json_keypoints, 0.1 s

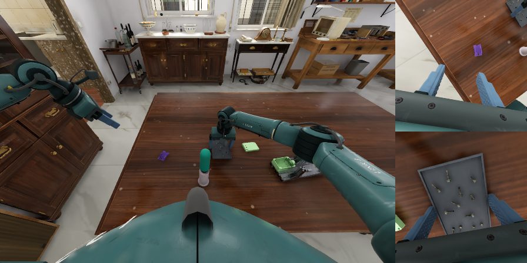R 553 -122 16, 0 1 -100, 0 100 1, 96. L 481 314 258, 29 -29 -91, -71 -70 0, 60. Base. Head 0 45. Camera 111 0 570, 71 0 -71, 0 -100 0
{"right": {"points": [553.1, -123.0, 136.3, 552.9, -180.3, 16.0, 552.7, -64.5, 16.6]}, "left": {"points": [445.5, 349.3, 367.3, 452.2, 286.1, 257.9, 509.3, 342.4, 258.2]}, "base": [0.0, 0.0, 0.000], "head": [-0.001, 0.787]}

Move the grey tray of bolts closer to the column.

{"right": {"points": [553.0, -122.5, 137.4, 552.9, -174.8, 17.1, 552.7, -68.9, 17.7]}, "left": {"points": [444.8, 349.4, 367.6, 451.6, 286.2, 258.3, 508.6, 342.5, 258.7]}}
